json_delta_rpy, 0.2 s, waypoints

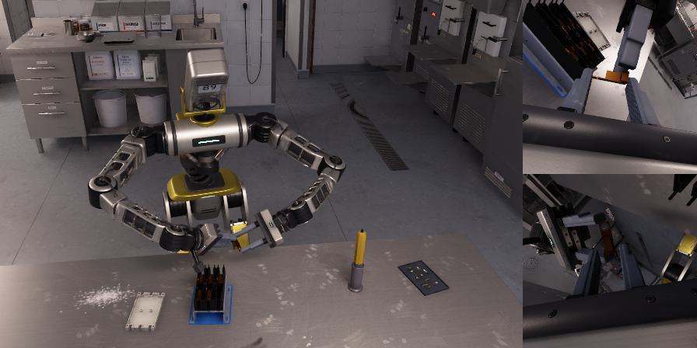R 465 -14 936, -31 85 -43, -34 -52 -78, 26. L 468 25 924, 0 -94 -35, -85 -19 50, 43. Base. Camera 1674 -261 1864, -84 24 -49, 28 96 0

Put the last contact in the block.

{"right": {"position": {"x": -0.8, "y": 2.1, "z": -2.0}}, "left": {"position": {"x": 0.1, "y": -0.2, "z": 0.2}, "grip": 0.30}, "base": {"forward": 0.0, "left": -0.1, "turn_left": 0.0}}
